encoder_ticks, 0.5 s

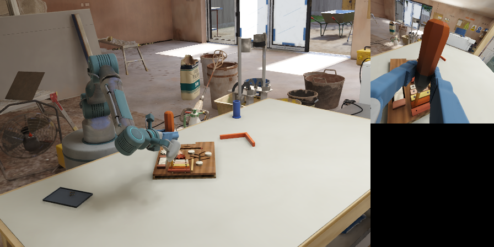R joints 20 49 75 57 107 46, 602 4 168, -23 94 -27, 97 24 0, 33. Torso joints 16. Base. Camera 1688 -879 713, -71 62 -34, 67 74 -5
2275,2610,2901,2693,3261,2571,33,16,0,0,2048

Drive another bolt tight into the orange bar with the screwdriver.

2274,2605,2910,2691,3257,2564,20,16,0,0,2048
